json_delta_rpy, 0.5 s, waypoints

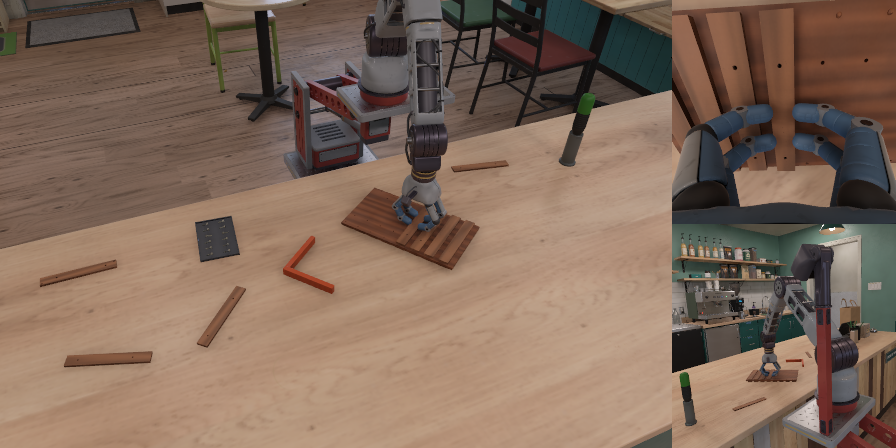R 859 -172 13, 0 0 -100, -83 -56 0, 18, tips 18 -18 130, 18 16 129, -18 17 130, -18 -17 130. Base. Camera 1755 -760 928, -70 28 -66, 38 93 0

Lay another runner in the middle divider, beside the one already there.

{"arm": {"position": {"x": 1.1, "y": 0.7, "z": -1.8}, "rotation": {"roll": 0.1, "pitch": 0.1, "yaw": 0.0}, "grip": 0.16, "thumb": {"thumb_x": 0.0, "thumb_y": -1.0, "thumb_z": 0.0}, "index": {"index_x": 0.0, "index_y": 0.5, "index_z": 0.5}, "middle": {"middle_x": 0.0, "middle_y": 1.0, "middle_z": 0.0}, "ring": {"ring_x": 0.0, "ring_y": -1.0, "ring_z": 0.0}}, "base": {"forward": 0.0, "left": 0.2, "turn_left": 0.0}}
